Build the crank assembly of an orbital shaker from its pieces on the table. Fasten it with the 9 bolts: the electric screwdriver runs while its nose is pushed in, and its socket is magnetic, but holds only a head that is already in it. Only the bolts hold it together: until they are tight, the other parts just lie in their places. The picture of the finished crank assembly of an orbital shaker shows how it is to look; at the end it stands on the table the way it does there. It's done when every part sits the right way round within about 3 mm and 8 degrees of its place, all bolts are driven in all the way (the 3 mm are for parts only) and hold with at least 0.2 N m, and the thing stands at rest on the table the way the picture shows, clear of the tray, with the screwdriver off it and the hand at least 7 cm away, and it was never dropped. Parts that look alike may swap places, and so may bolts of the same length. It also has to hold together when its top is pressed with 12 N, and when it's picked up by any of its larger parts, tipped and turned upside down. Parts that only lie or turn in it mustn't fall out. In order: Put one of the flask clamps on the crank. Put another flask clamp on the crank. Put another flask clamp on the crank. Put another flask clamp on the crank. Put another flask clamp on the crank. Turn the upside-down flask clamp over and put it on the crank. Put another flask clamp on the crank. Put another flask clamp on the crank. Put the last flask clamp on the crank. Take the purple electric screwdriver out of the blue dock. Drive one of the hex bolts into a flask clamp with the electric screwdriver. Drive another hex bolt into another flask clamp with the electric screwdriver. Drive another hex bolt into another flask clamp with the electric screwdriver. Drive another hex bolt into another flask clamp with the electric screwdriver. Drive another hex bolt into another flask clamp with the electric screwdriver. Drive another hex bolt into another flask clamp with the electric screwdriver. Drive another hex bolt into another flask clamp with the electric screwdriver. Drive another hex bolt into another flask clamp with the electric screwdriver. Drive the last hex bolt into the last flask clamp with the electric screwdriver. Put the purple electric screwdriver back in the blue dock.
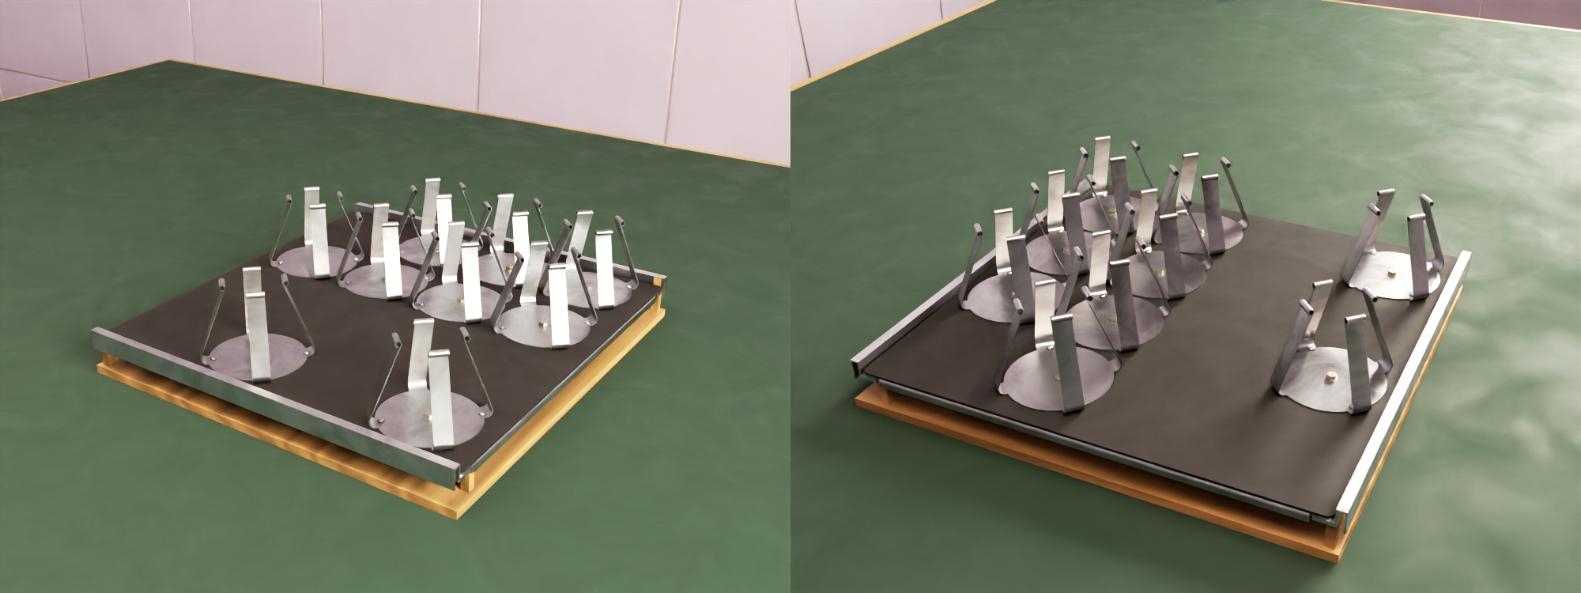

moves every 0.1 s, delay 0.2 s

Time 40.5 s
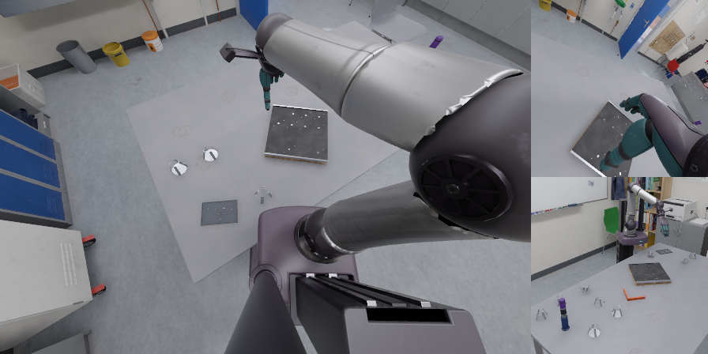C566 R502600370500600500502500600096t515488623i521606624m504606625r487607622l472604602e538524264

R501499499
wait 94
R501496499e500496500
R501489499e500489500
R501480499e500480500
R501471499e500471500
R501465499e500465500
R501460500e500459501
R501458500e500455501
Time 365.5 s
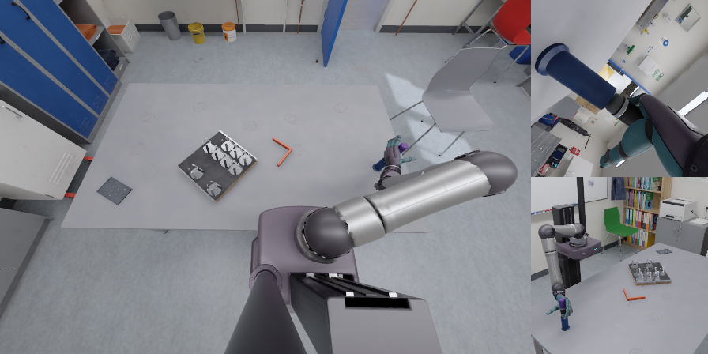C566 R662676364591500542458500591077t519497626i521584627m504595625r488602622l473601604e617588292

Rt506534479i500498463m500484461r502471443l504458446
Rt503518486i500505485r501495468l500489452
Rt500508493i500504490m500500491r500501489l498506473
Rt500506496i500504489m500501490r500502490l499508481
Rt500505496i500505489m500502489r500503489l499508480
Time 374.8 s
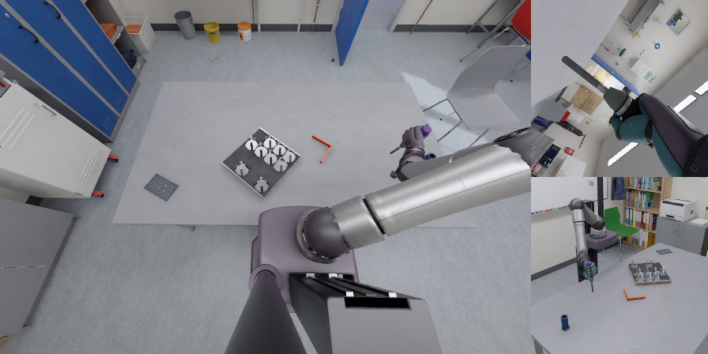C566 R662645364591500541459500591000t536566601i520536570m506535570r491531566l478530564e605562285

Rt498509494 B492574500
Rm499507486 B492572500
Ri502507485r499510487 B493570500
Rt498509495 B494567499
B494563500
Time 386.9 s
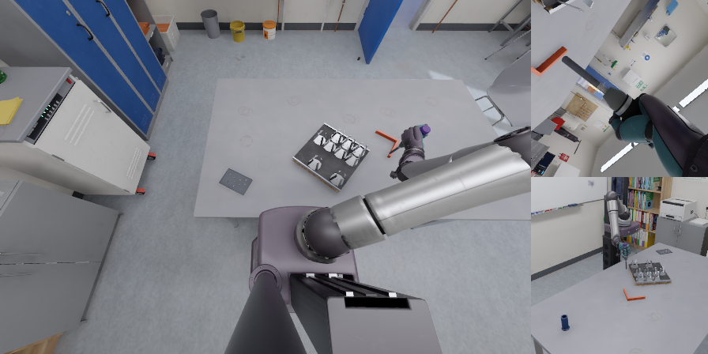C566 R661645365590501543457501590000t536565602i520536570m505535570r491531566l478530564e605561285

R441498525490477500500e485485506
R439500524490476499500
R438502522490476499500
R436504520491476498500i501508486
R434505518491476498500r498510487
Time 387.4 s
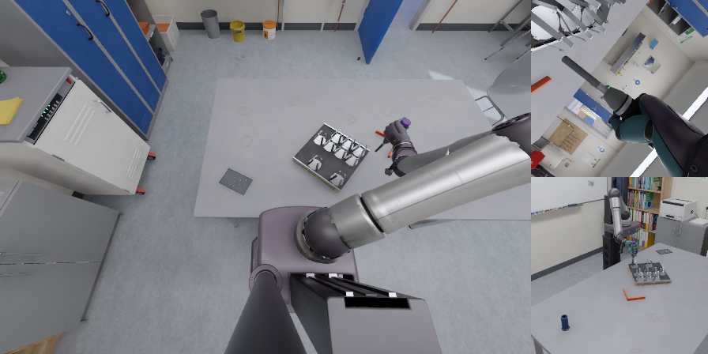C566 R640645375575506565434511575000t536565602i520536570m505535570r491531566l479530564e600556288

R434505516491477497500e487492510
R434505514491477496500
R435505511492477496500r499510487
R435505510492478496500
R434505507493478495500
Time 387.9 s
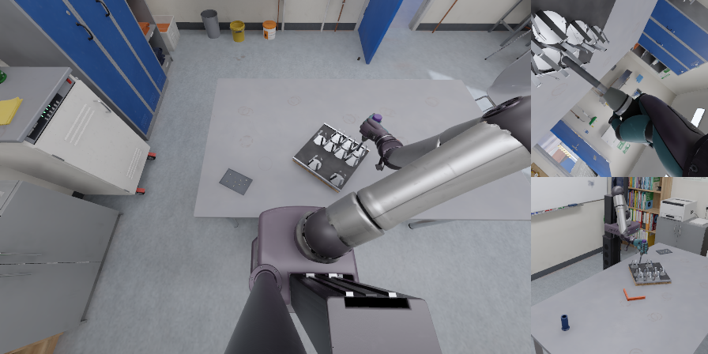C566 R614648384551513585415522548000t536565602i520536570m505535570r491531565l478530564e595552292

R434505505493478494500
R434505503494478494500
R435506501494478494500
R435507498494479494500e484495512
R435508495494479493500
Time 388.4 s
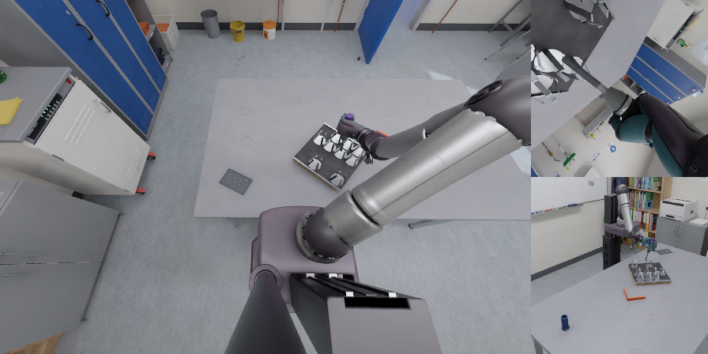C566 R586650388524519595407532517000t536565602i520536570m505535570r491530565l478529563e588549298

R435508492495479493500
R434508490496478492500
R435508489496478492500
R435508487496478492500
R436508485497479492500
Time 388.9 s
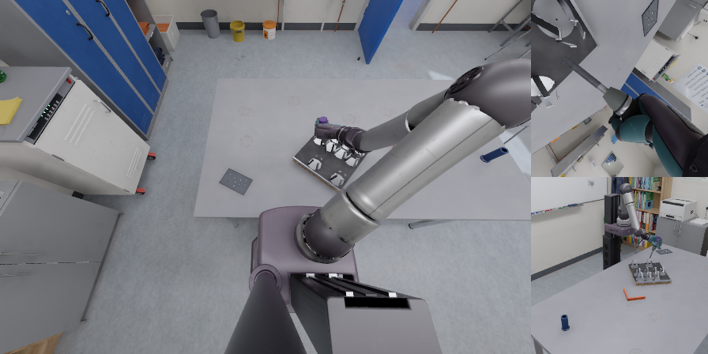C566 R559654387497524597410541487000t536565602i520536570m505535570r491530565l479529563e582547303

R437509483498479492500e481498513
R439509480498478491500
R441510478499478491500
R441510475499478491500
R440511472500478491500r500510488
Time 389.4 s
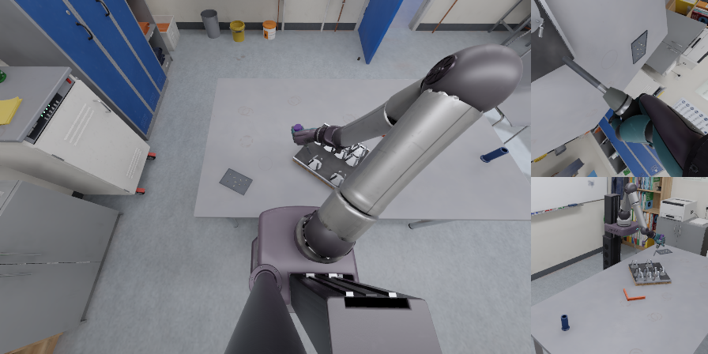C566 R532658381472529592423550461000t536565602i520536570m505535570r491530565l479529563e574546309

R440512469501478491500
R441512467501477491500e477501515
R443513465502477491500l501510481
R445514464502476490500
R447515463503476490500
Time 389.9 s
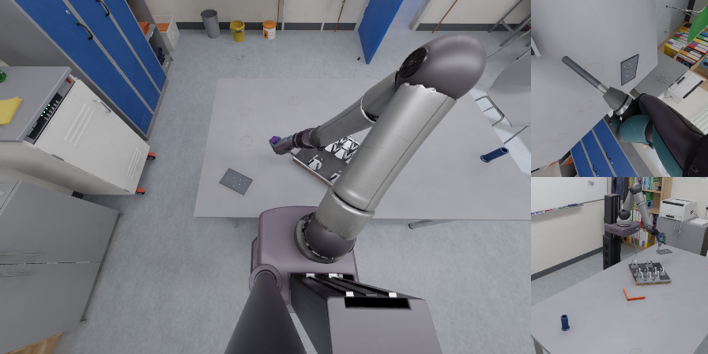C566 R507663370449533579446559441000t536565602i520536570m505535570r491530565l479529563e565546315

R449515461504476491500
R451516459505475491500
R452517458506475491500i501508486r499511488
R454518456506474492500
R454519455507474492500
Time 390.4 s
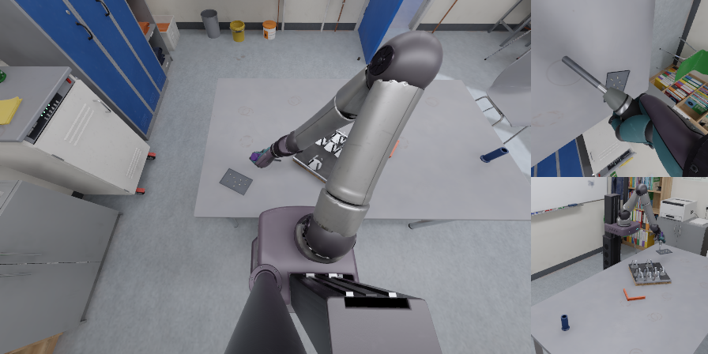C566 R484669355430537561476568431000t536565602i520536570m505535570r491530565l479529563e555549322

R457520453508474492500l500509482e467517520
R459521453509473493500
R464522452509473494500
R467522453509474494500
R474518458508478495500r498510488
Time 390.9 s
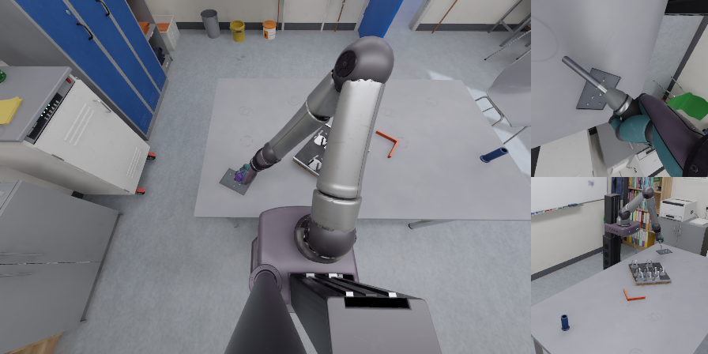C566 R465678337416540536508576436000t536565602i520536570m505535570r491531565l479529563e544556331

R481514467506483496500
R490509479504489498500
hold
hold
R501500497500500499500r499511489
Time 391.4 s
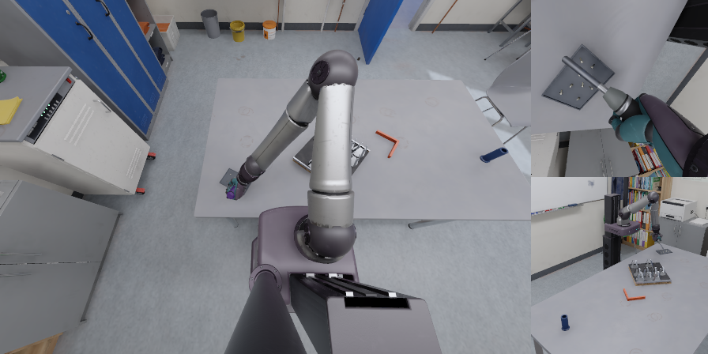C566 R454685321411542515530581450000t536565602i520536570m505535570r491530565l479529563e535565337

hold
R501499498500500498500
hold
hold
hold
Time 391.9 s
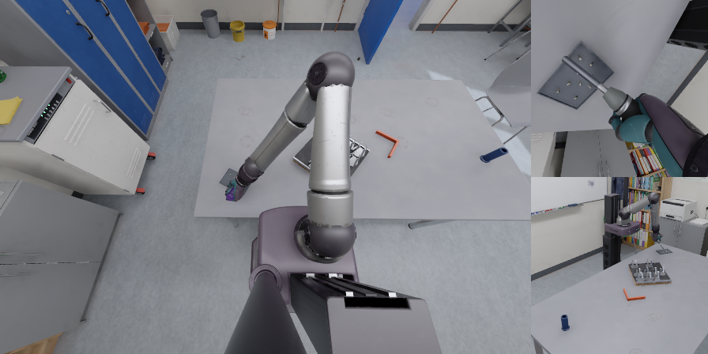C566 R454686320411543514531581451000t536565602i520536570m505535570r491531566l479529563e534565338

hold
hold
hold
hold
hold
hold
hold
hold
hold
hold
hold
Rr499510488
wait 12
Rr500511488
hold
hold
Rl500510483
hold
hold
Rr499510488
hold
hold
hold
hold
hold
Rr498510488
hold
hold
hold
hold
hold
Rt499509495
hold
R499502499501503499500r499511488e518518512
R494504500502507499500t498509494e538544525
R487508504502514499500e549574535
